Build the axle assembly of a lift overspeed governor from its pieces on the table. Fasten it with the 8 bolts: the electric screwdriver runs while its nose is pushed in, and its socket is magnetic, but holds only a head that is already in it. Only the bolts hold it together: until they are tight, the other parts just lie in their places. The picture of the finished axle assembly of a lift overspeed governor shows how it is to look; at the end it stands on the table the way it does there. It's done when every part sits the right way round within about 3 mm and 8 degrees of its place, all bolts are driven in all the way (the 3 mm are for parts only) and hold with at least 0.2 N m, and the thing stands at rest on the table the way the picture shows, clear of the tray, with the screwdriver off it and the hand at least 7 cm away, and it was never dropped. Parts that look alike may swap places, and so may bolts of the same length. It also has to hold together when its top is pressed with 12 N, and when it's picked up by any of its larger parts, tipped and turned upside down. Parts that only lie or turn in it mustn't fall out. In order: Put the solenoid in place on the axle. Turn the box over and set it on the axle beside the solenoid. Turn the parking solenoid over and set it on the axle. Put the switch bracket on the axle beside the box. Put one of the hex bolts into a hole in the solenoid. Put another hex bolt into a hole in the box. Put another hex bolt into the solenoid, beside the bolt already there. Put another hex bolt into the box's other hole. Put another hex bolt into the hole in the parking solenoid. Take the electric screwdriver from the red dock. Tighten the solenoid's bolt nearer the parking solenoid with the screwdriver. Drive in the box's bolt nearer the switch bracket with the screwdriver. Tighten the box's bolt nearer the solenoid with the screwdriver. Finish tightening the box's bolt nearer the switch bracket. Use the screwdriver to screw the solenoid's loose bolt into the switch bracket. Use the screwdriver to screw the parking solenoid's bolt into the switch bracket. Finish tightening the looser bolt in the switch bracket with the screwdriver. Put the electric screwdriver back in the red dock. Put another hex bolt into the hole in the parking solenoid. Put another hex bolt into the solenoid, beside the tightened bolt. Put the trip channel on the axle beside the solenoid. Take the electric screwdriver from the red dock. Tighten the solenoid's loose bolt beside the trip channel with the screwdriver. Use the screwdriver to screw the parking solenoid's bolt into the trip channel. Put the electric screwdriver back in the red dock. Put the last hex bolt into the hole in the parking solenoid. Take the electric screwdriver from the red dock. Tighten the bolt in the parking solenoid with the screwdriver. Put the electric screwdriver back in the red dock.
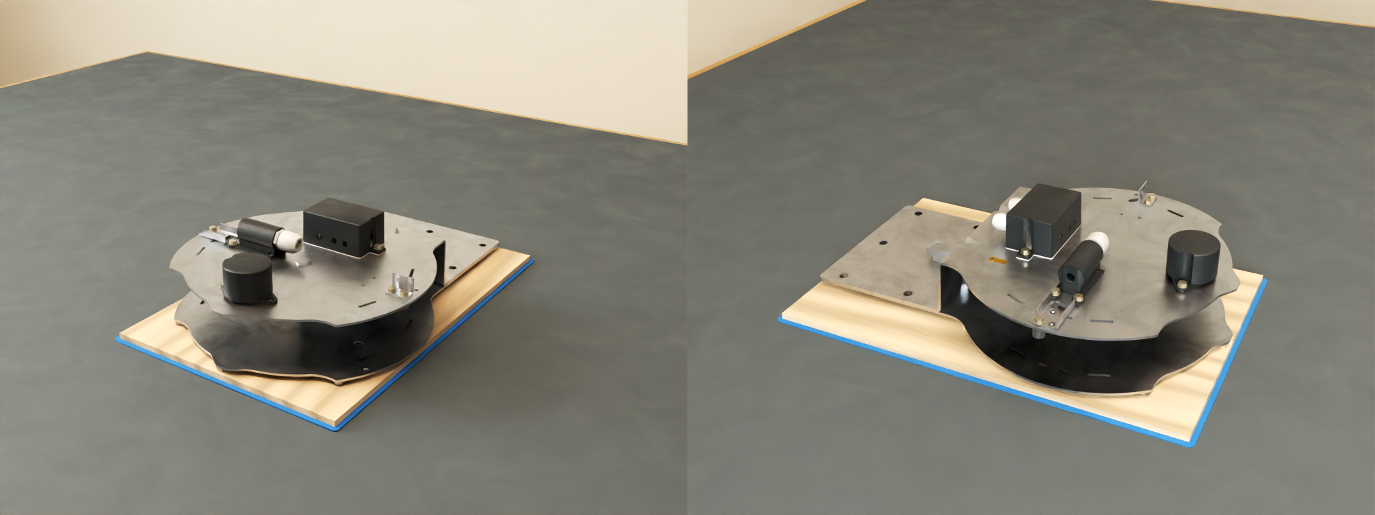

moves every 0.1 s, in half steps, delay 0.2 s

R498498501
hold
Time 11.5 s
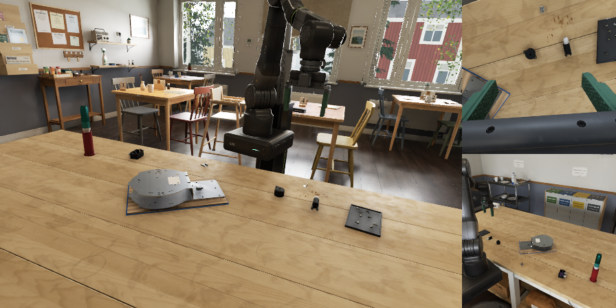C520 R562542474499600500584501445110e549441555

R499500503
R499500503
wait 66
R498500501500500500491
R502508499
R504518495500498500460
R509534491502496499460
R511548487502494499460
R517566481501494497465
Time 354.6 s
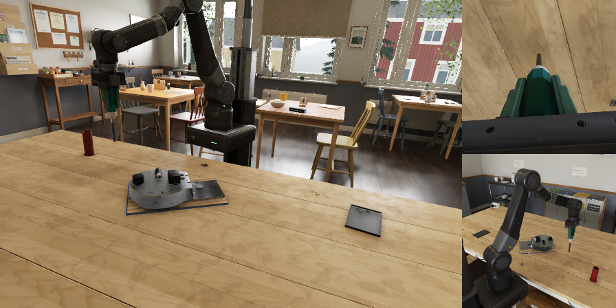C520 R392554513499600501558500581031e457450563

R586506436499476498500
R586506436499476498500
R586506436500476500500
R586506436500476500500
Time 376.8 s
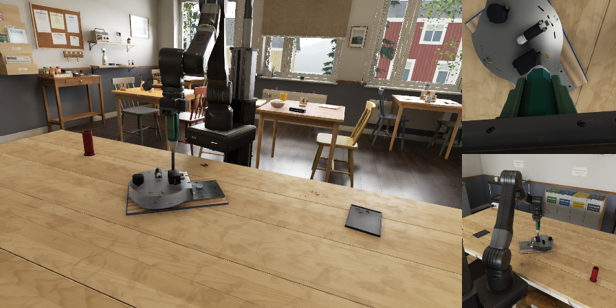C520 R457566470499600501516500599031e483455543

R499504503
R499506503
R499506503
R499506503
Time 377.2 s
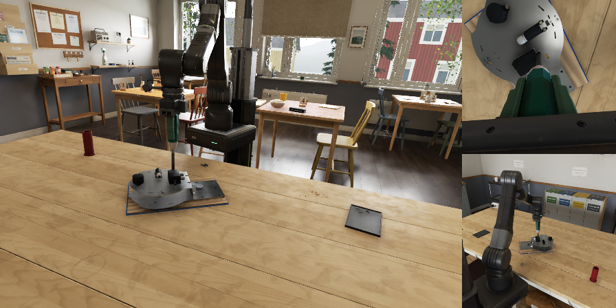C520 R457567470499600500516500599031e483455542

hold
R499502503
hold
R500500504
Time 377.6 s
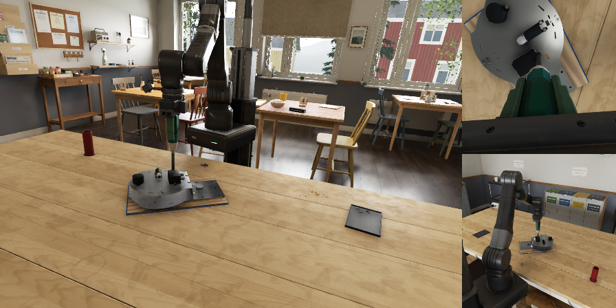C520 R457567470499600500516500599031e483456542

hold
hold
R499500503
hold
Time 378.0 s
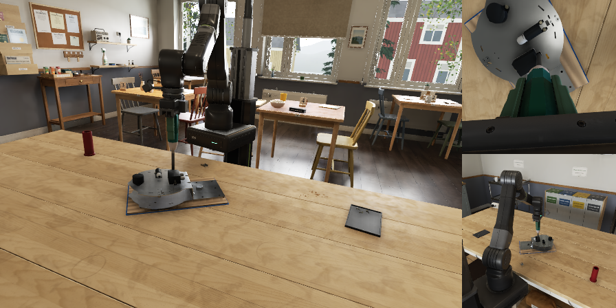C520 R457567470499600500516500599031e483455543

R499502503
hold
hold
hold
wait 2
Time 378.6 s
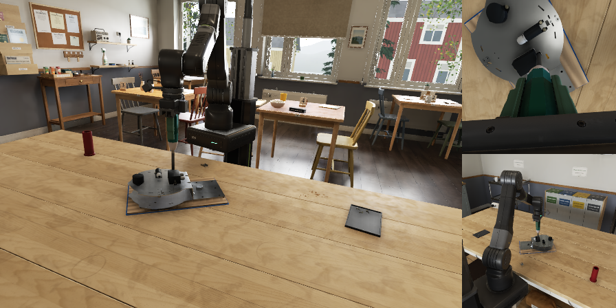C520 R457567470499600500516500599031e483455542

hold
hold
hold
hold
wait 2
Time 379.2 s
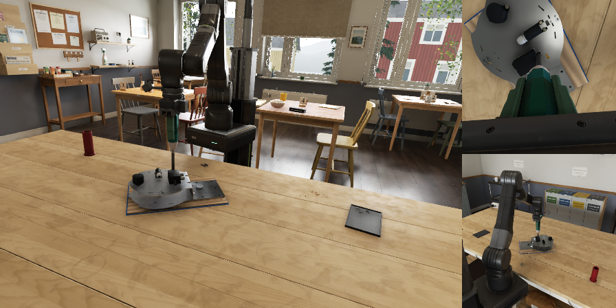C520 R457567470499600500516500599031e483455542

hold
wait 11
R499504503
hold
R499506503
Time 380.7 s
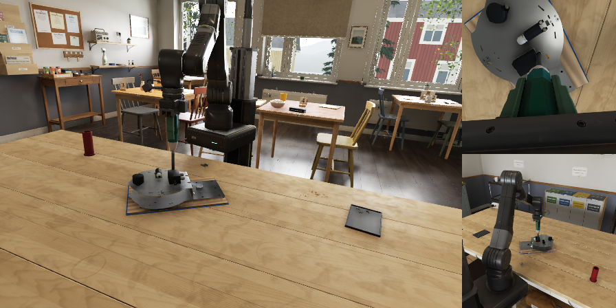C520 R457567470499600500516500599031e483455542

hold
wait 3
R499502503
R499500503
hold
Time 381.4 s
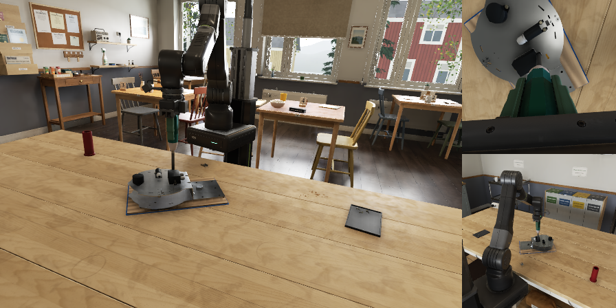C520 R457567470499600500516500599031e483456542

R499500503
hold
hold
hold
hold
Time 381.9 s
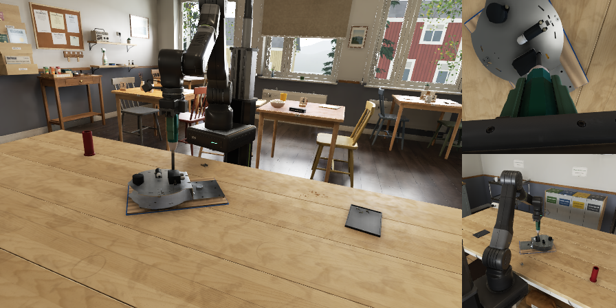C520 R457567470499600501516500599031e483455542

hold
hold
hold
hold
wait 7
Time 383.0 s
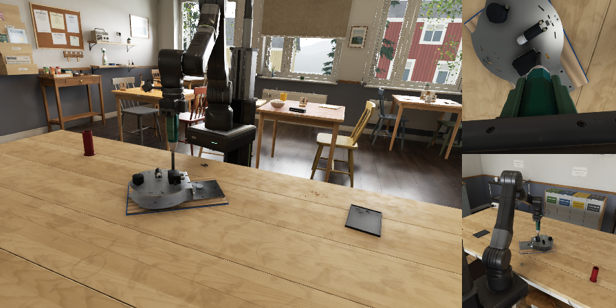C520 R457567470499600501516500599031e483455542

hold
hold
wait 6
R499500503
R499498503
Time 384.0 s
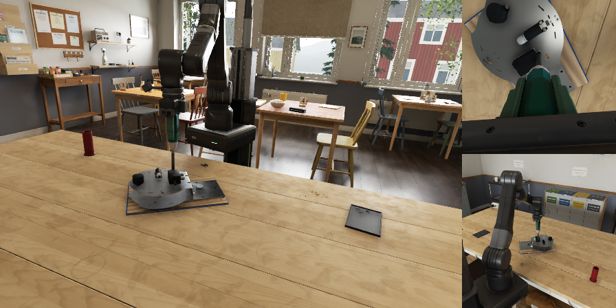C520 R457567470499600501516500599031e483455542

R499494503
hold
R501494502
hold
R499498503
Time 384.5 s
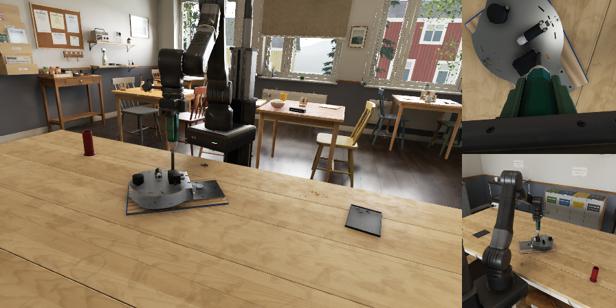C520 R457566470499600501516500599031e483455543

R499500503
R499502503
R499502503
R499504503
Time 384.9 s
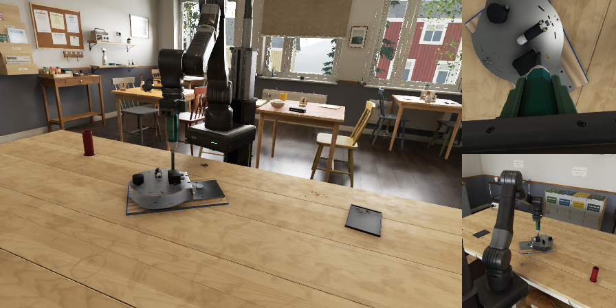C520 R457566470499600500516500599031e483455542

R499506503
R499506503
R499506503
hold
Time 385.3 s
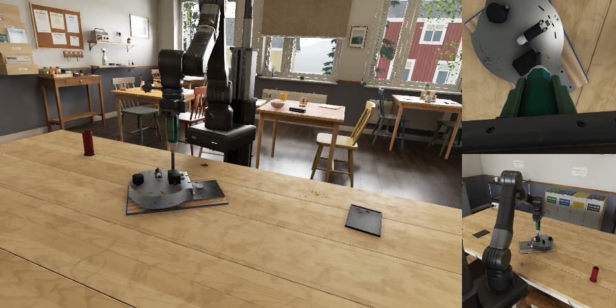C520 R457567470499600500516500599031e483455542

hold
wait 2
R499502503
R499500503
hold
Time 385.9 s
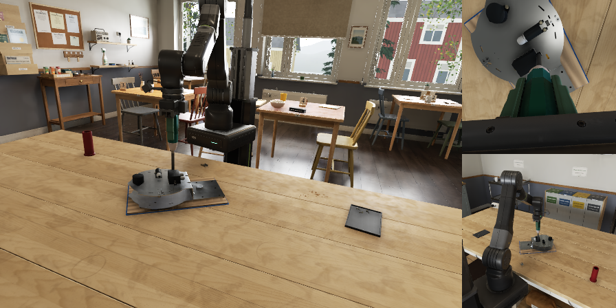C520 R457567470499600500516500599031e483456542

hold
hold
hold
hold
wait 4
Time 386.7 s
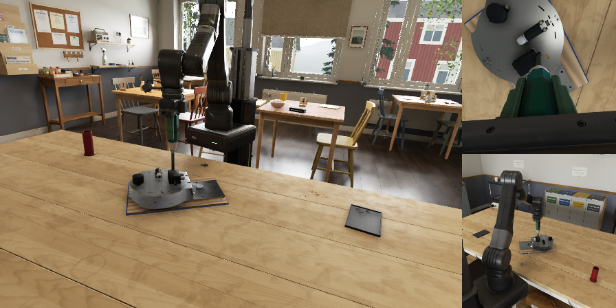C520 R457567470499600500516500599031e483456542

hold
hold
hold
hold
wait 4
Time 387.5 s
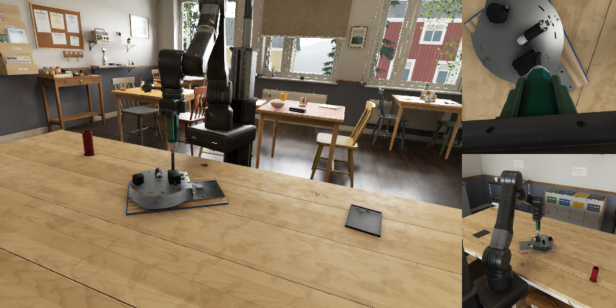C520 R457567470499600500516500599031e483456542

hold
hold
hold
hold
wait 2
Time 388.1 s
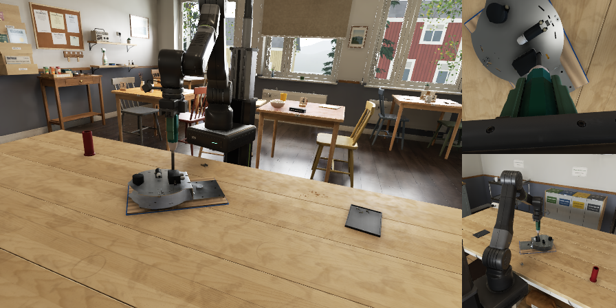C520 R457567470499600500516500599031e483456542

hold
R501500502
R501498502
R501498502
R499498503
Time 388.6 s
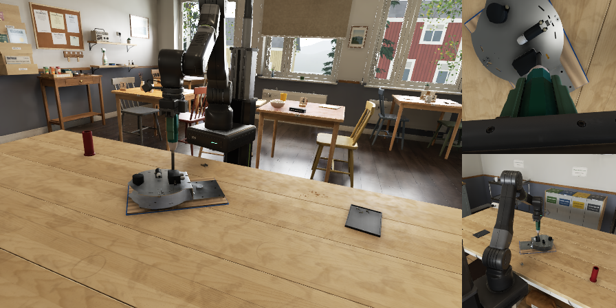C520 R457566470499600501516500599031e483455542

hold
hold
R500496504
hold
R500498504
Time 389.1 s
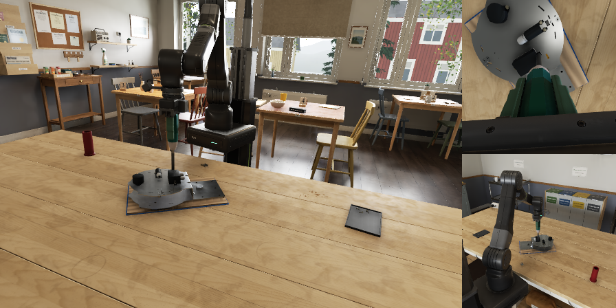C520 R457566470499600501516500599031e483455542

hold
R499500503
R499502503
R499504503
hold
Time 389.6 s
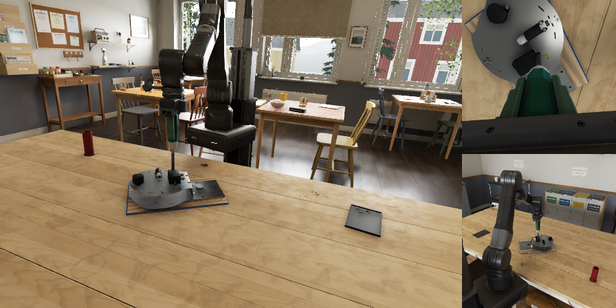C520 R457566470499600500516500599031e483455543

hold
hold
hold
hold
hold
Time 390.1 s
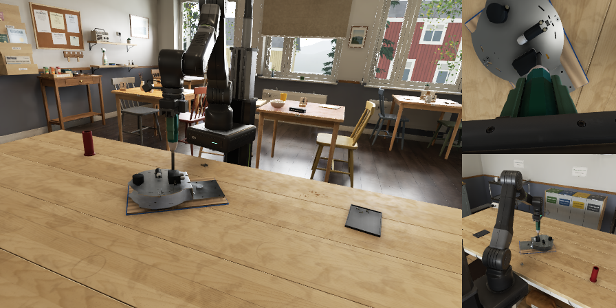C520 R457567470499600500516500599031e483455542

hold
hold
hold
hold
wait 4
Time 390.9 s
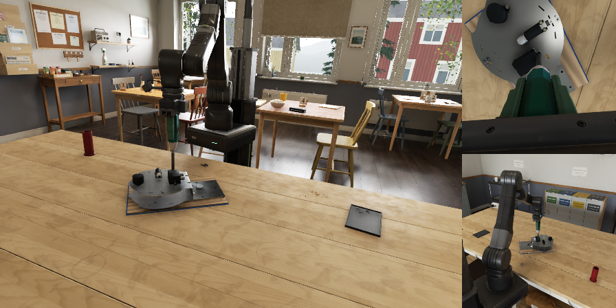C520 R457567470499600500516500599031e483455543

hold
hold
hold
hold
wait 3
